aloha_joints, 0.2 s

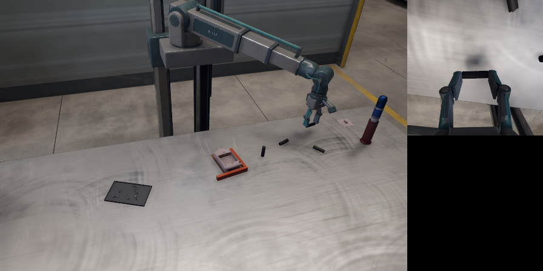R joints -42 80 126 109 0 -80 -150, 561 455 53, 0 0 -100, 21 -98 0, 48. Torso joints 670. Base. Camera 1572 -325 888, -76 21 -62, 26 97 1
[-0.730, 1.397, 0.126, 0.109, -0.002, -1.390, -2.624, 0.50, 0.670, 0.000, 0.000, 0.000]

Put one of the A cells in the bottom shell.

[-0.659, 1.429, 0.114, 0.097, 0.008, -1.422, -2.533, 0.40, 0.670, 0.000, 0.000, 0.000]
